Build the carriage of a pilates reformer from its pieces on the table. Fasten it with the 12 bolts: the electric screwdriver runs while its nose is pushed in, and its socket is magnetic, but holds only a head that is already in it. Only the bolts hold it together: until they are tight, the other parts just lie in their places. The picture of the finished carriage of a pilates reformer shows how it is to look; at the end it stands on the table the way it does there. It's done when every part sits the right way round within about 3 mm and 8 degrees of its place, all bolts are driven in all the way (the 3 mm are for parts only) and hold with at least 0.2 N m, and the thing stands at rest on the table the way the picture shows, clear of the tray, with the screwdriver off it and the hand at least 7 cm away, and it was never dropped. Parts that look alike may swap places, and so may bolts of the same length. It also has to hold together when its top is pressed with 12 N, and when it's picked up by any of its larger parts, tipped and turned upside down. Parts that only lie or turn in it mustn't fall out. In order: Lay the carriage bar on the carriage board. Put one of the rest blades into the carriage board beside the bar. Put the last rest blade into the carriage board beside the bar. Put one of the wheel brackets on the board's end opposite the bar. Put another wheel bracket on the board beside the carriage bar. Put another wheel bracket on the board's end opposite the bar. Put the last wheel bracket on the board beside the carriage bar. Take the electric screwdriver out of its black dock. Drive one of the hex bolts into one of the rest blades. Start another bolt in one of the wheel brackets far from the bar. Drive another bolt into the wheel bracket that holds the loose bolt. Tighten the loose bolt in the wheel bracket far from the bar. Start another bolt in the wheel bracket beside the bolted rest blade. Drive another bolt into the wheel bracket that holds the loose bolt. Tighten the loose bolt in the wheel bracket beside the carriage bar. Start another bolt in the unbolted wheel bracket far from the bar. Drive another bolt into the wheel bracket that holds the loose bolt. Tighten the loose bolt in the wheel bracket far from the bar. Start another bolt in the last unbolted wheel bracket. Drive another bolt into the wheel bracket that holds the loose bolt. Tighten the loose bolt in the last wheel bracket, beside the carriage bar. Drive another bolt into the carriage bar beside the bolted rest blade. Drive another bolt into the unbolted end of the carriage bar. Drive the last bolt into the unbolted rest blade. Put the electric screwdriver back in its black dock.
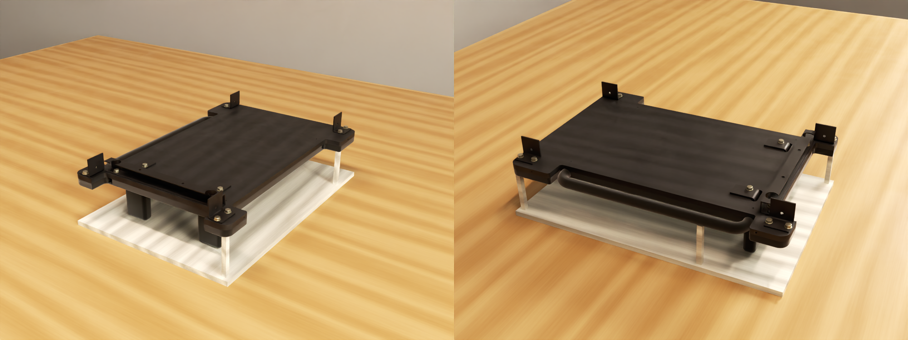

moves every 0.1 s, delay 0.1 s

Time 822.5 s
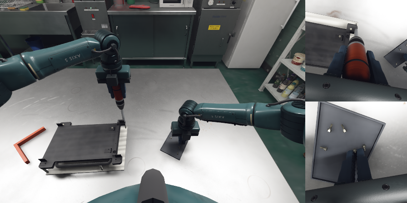C544 R529657345500600497600500504006e581567306 L460601361500600501600500504034e407547309 E500544

R498481499498496502500
R496479495494490505500 L499505499
R491484489490480511500
R487492484486470518500
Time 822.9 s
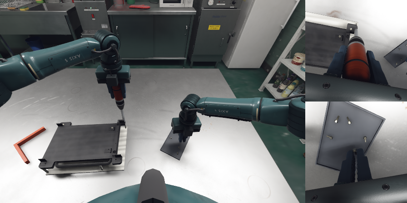C544 R527649342493599489598509520006e584564305 L460601361500600501600500504034e407547309 E500544

R486497481486465524500
R484496480489465529500 L500505500
R484496480493467533500
R483495480497469536500 L500506499
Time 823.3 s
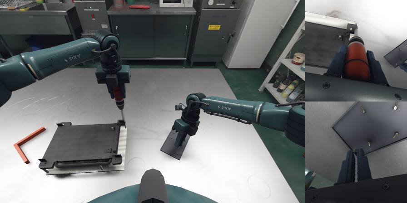C544 R520647333467586462564550558006e585571302 L460601361500600501600500504034e407547309 E500544

R483494481502473538500
R482494482507477540500
R483494482512482541500
R483494483517486541500 L499505499
